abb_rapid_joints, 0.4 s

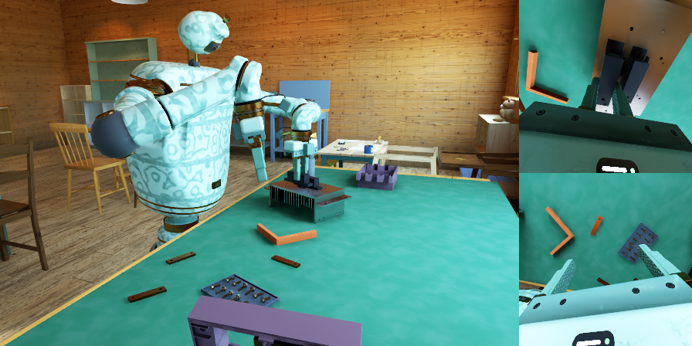R joints 77 62 -51 121 132 -129 75, 452 -289 252, 16 7 -98, 42 -91 0, 110. L joints 85 36 -83 119 117 -115 94, 412 118 138, 0 0 -100, 44 90 0, 23. Torso joints 279. Base. Camera 803 -1062 445, -41 88 -23, 91 41 -1
T_ROB_R: MoveAbsJ [77.2,62.2,-50.7,120.9,131.6,-129.1,75.1], vmax, fine, tool0;
T_ROB_R: g_MoveTo 110.0;
T_ROB_L: MoveAbsJ [85.0,35.6,-83.2,118.9,117.0,-115.4,94.2], vmax, fine, tool0;
T_ROB_L: g_MoveTo 23.3;
Set_torso [279.4];
Set_base [0.0,0.0,0.0];

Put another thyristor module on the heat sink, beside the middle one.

T_ROB_L: MoveAbsJ [83.9,35.4,-83.4,118.5,115.5,-114.9,93.8], vmax, fine, tool0;
T_ROB_L: g_MoveTo 0.0;
Set_base [0.2,-0.1,0.0];
